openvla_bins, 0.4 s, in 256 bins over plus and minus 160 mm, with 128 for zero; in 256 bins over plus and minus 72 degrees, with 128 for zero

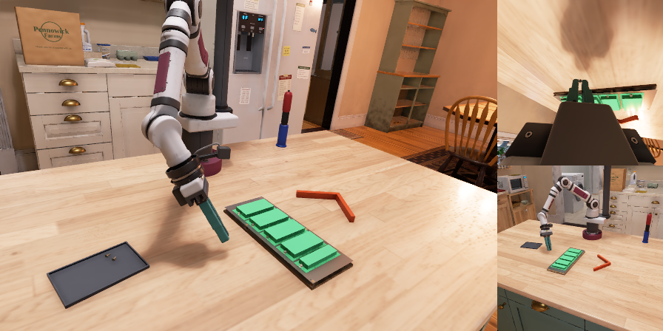R -53 142 632, 44 85 29, -11 -27 96, 6. Camera 431, 9 -92 -39

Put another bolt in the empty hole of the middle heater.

191 115 157 126 102 148 0
